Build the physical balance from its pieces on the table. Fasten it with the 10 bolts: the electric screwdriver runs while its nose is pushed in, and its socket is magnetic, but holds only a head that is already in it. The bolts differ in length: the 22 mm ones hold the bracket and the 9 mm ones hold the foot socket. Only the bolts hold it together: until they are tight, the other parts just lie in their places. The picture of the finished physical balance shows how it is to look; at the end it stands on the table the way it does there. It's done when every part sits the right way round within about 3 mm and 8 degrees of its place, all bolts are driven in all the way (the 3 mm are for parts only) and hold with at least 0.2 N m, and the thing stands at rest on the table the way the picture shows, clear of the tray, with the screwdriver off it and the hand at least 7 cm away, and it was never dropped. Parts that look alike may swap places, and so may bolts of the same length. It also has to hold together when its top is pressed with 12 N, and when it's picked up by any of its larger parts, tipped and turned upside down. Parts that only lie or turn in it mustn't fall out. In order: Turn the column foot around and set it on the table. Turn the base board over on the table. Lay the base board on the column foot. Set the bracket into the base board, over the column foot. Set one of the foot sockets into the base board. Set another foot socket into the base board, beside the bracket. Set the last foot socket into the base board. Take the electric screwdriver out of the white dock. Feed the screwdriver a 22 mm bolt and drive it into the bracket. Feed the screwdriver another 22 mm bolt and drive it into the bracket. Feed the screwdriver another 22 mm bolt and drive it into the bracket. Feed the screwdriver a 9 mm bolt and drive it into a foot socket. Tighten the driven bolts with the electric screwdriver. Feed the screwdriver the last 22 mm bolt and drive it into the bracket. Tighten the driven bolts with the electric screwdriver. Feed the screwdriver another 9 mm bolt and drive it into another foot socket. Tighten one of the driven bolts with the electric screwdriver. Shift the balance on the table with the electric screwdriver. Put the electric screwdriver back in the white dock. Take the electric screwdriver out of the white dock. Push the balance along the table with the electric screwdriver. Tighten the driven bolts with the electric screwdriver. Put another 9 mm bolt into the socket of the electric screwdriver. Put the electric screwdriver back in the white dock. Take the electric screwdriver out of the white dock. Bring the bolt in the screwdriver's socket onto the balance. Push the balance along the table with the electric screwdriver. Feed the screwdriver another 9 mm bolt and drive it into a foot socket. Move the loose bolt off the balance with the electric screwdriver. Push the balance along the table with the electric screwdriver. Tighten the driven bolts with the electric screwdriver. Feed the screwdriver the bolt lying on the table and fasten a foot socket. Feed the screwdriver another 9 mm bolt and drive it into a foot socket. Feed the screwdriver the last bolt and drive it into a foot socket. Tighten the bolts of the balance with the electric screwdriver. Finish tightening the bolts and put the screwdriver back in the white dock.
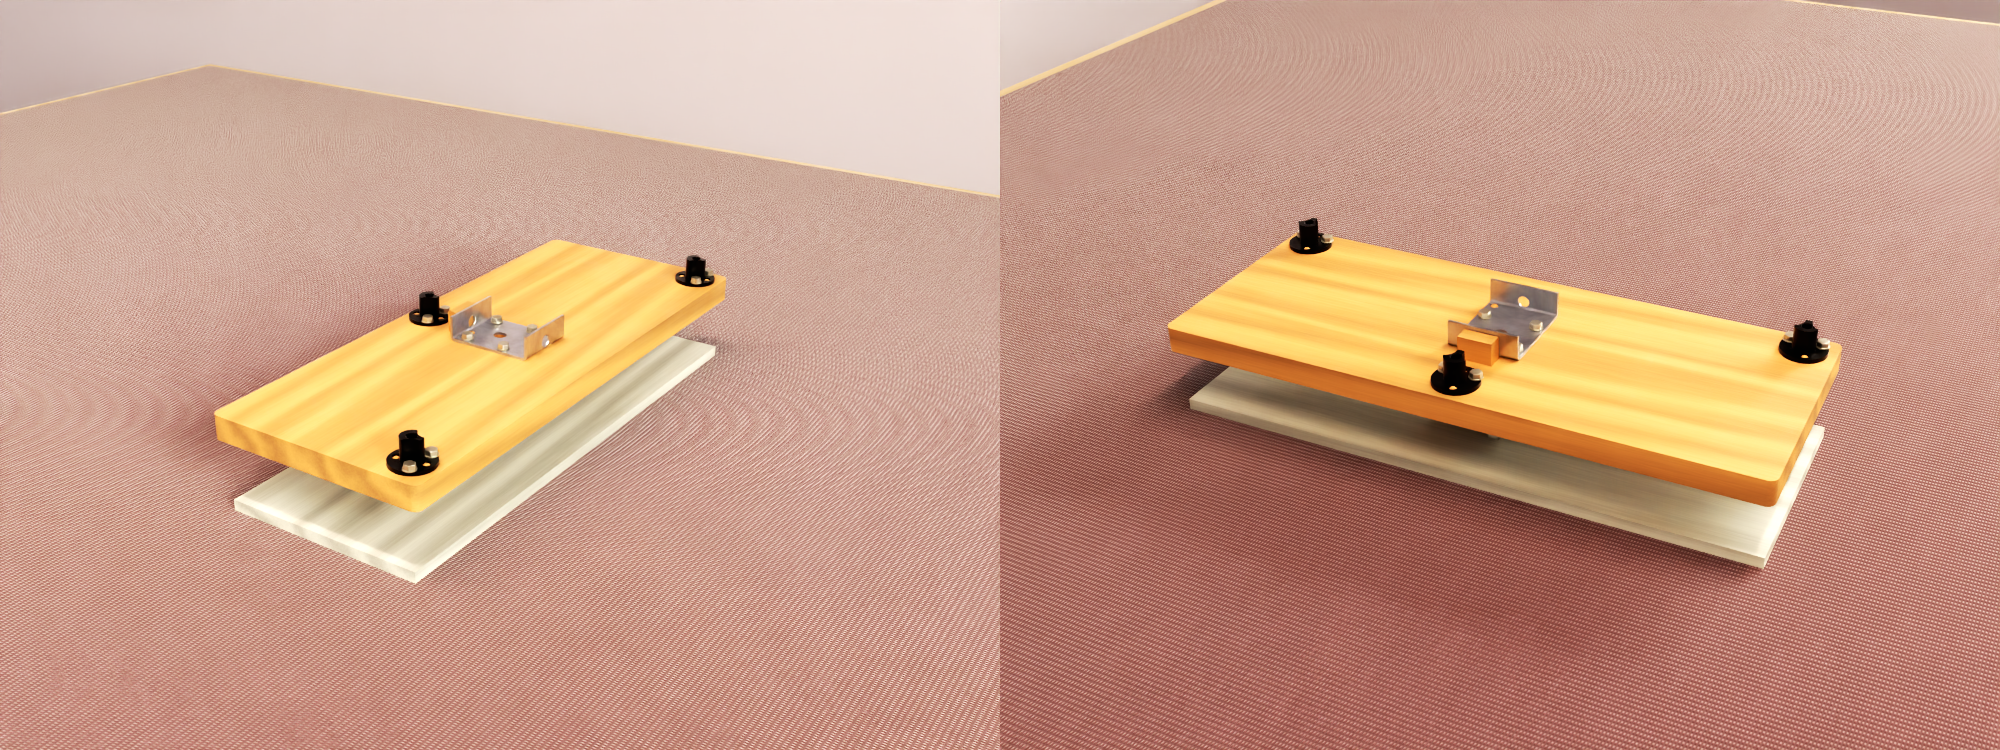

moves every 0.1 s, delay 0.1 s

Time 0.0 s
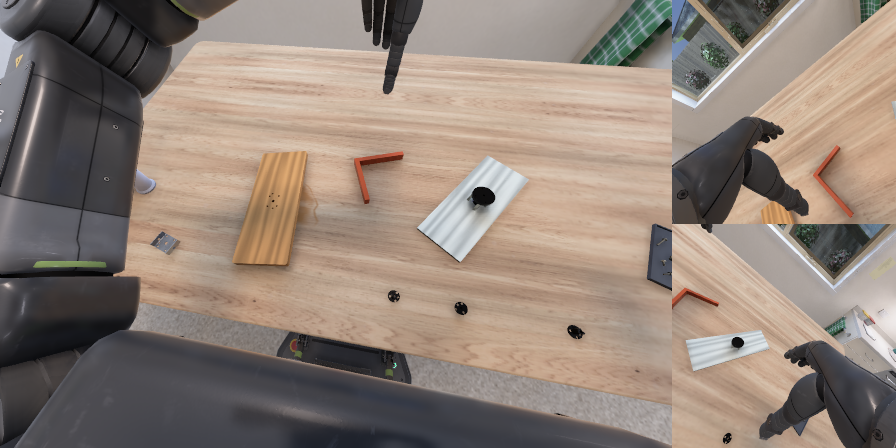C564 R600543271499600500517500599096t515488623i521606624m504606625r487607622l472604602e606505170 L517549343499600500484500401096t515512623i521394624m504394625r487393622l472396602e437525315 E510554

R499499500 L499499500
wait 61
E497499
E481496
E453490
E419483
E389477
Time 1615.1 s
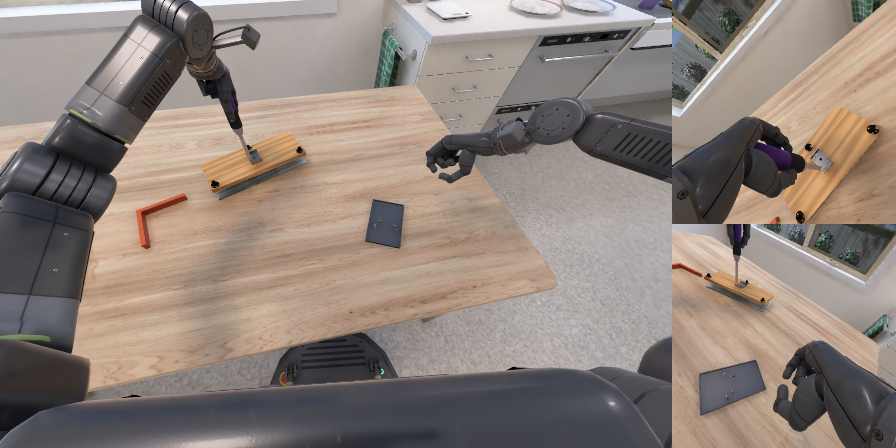C558 R559599348472595485447498585002t517535606i518559607m506543574r490540566l478539560e628541270 L433582387495600493526494404022t515473624i524436625m506436625r490457556l478458551e404558301 E497553

hold
hold
hold
hold
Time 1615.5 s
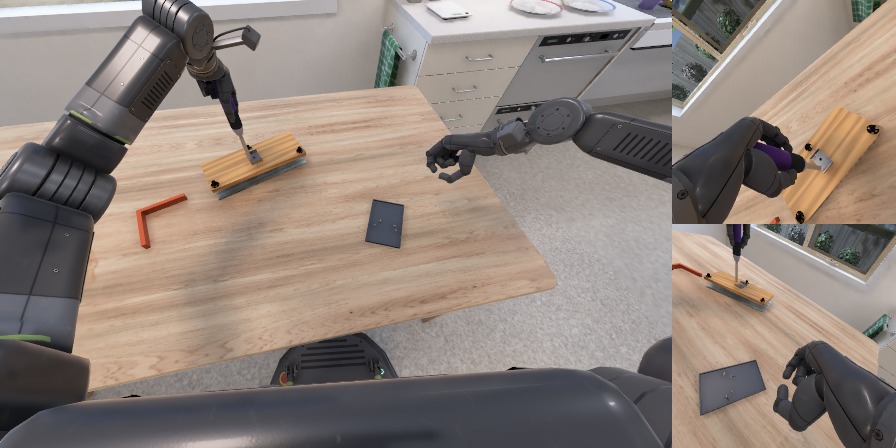C558 R559599348472595485447498585002t517535606i518559607m506543574r490540566l478539560e628541270 L433582387495600493526494404022t515473624i524436625m506436625r490457556l478458551e404558301 E497553

hold
Li497512496
hold
hold
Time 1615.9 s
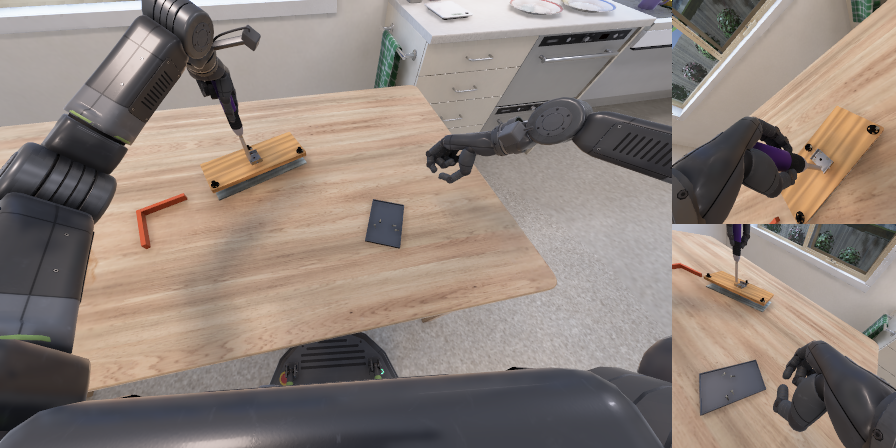C558 R559599348472595485447498585002t517535606i518559607m506543574r490540566l478539560e628541270 L433582387495600493526494404022t515473624i523436625m506436625r490457556l478458551e404558301 E497553

hold
hold
hold
hold
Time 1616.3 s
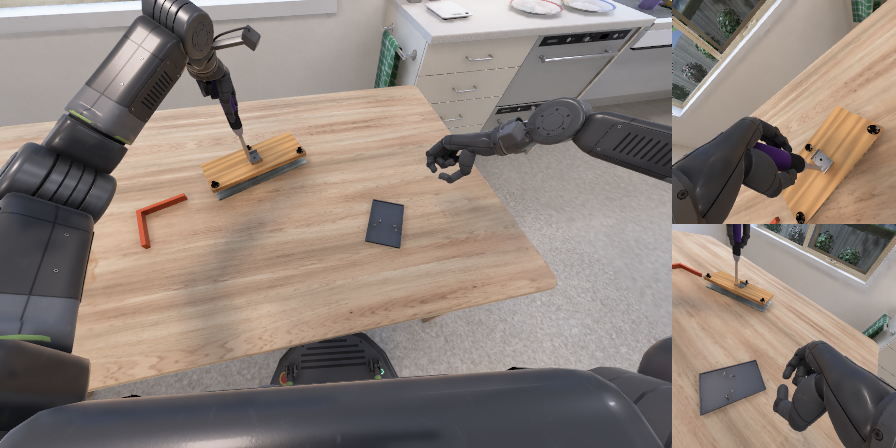C558 R559599348472595485447498585002t517535606i518559607m506543574r490540566l478539560e628541270 L433582387495600493526494404022t515473624i523436625m506436625r490457556l478458551e404558301 E497553

hold
hold
hold
hold
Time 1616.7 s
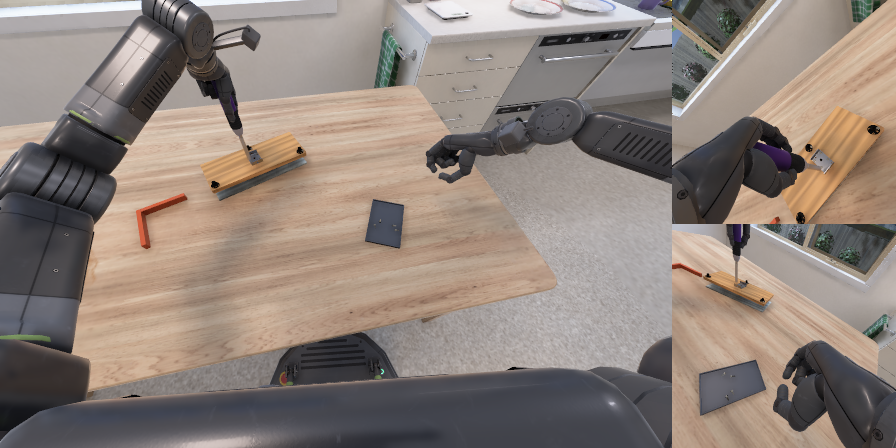C558 R559599348472595485447498585002t517535606i518559607m506543574r490540566l478539560e628541270 L433582387495600493526494404022t515473624i523436625m506436625r490457556l478458551e404558301 E497553

hold
hold
hold
hold
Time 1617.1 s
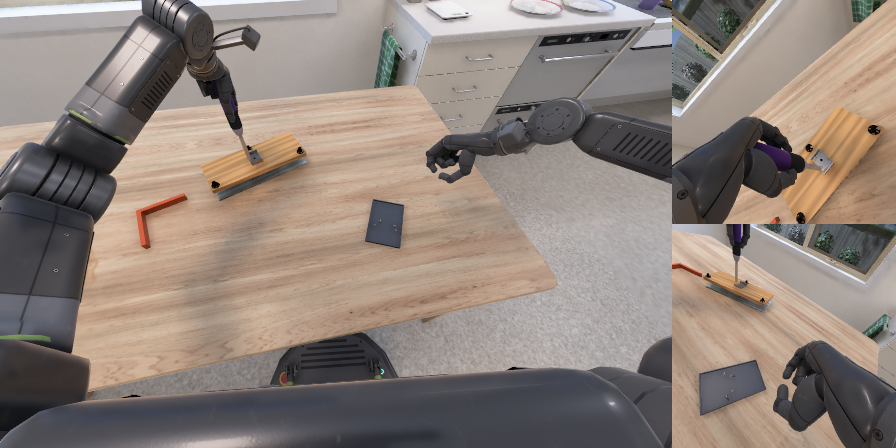C558 R559599348472595485447498585002t517535606i518559607m506543574r490540566l478539560e628541270 L433582387495600493526494404022t515473624i523436625m506436625r490457556l478458551e404558301 E497553

Lt501475491
hold
Li499511496
hold
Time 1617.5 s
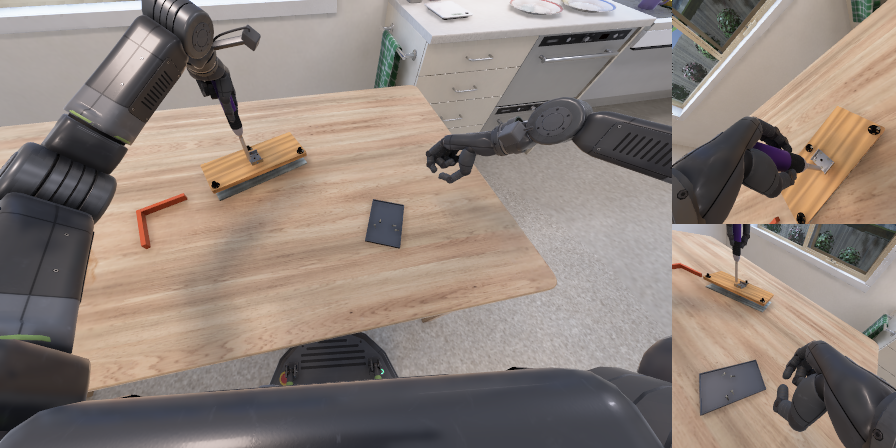C558 R559599348472595485447498585002t517535606i518559607m506543574r490540566l478539560e628541270 L433582387495600493526494404022t514473624i523436625m506436625r490457556l478458551e404558301 E497553

hold
hold
hold
Lt502475492
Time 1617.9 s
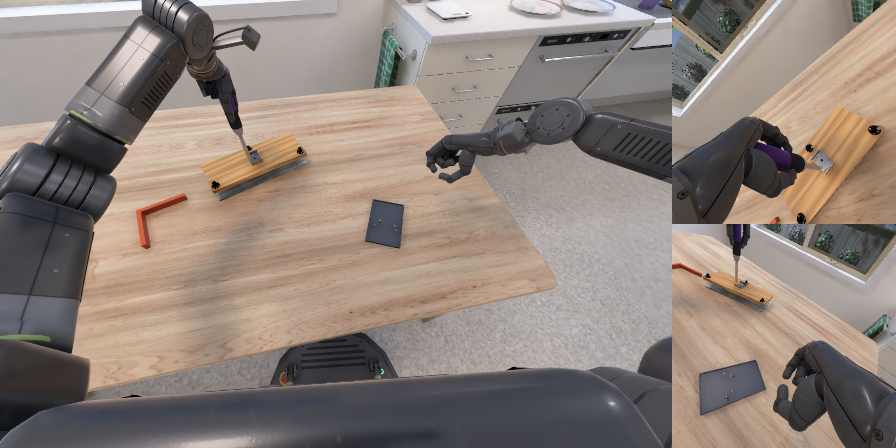C558 R559599348472595485447498585002t517535606i518559607m506543574r490540566l478539560e628541270 L433582387495600493526494404022t514473624i524436625m506436625r490457556l478458551e404558301 E497553

hold
hold
hold
hold
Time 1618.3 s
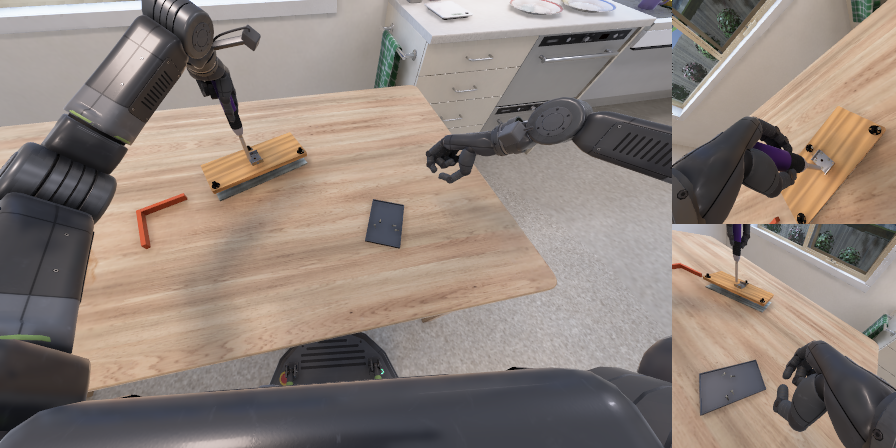C558 R559599348472595485447498585002t517535606i518559607m506543574r490540566l478539560e628541270 L433582387495600493526494404022t514473624i524436625m506436625r490457556l478458551e404558301 E497553

hold
L500500500
L500502500m500510496
L501505499
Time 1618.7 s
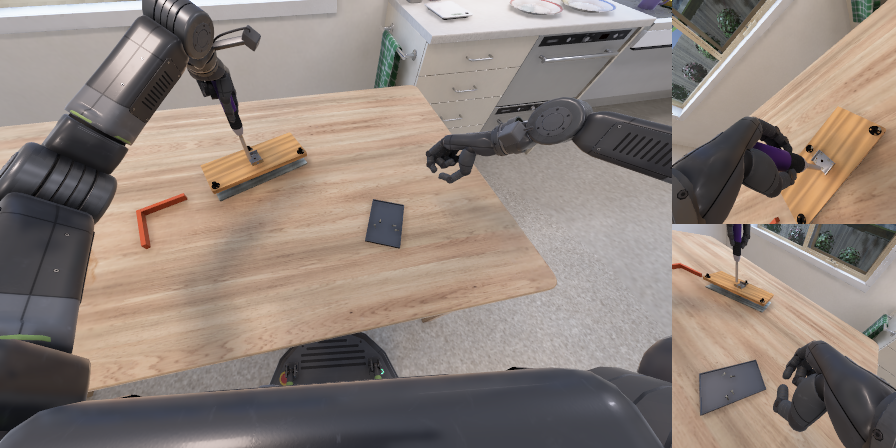C558 R559599348472595485447498585002t517535606i518559607m506543574r490540566l478539560e628541270 L433582387495600493526494404022t514473624i524436625m506436625r490457556l478458551e404558301 E497553

L500505499
L500504499
L499502500
hold
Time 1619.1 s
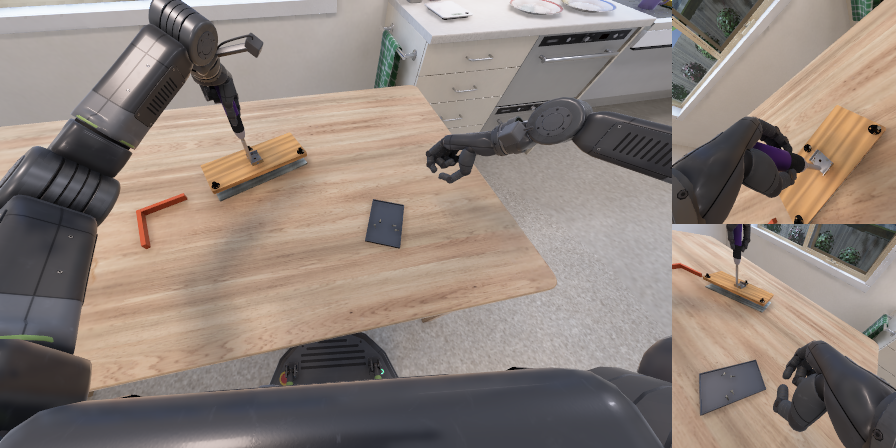C558 R559599348472595485447498585002t517535606i518559607m506543574r490540566l478539560e628541270 L434585387495600493526494404022t514473624i524436625m506436625r490457556l478458551e404559301 E497553

L499499499
hold
hold
hold
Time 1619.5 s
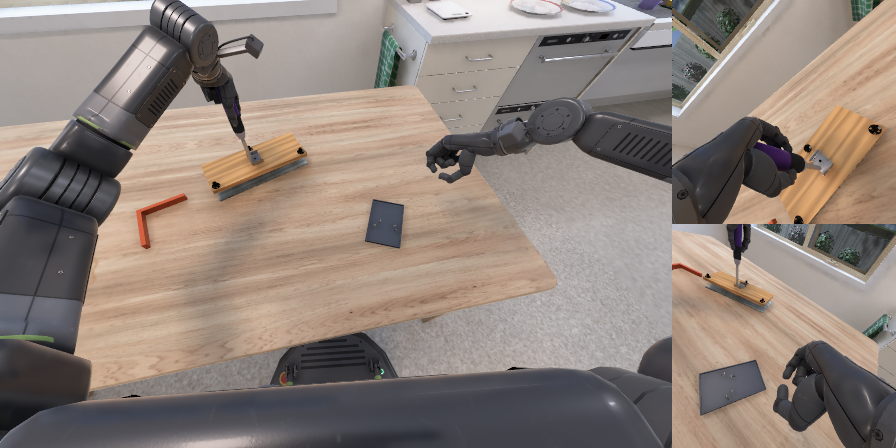C558 R559599348472595485447498585002t517535606i518559607m506543574r490540566l478539560e628541270 L434585387495600493526494404022t514473624i524436625m506436625r490457556l478458551e404560301 E497553

hold
L499500499t503472490i498513496m500511495
L500504499t503468487i497515495m500513494
L500509499m500514494
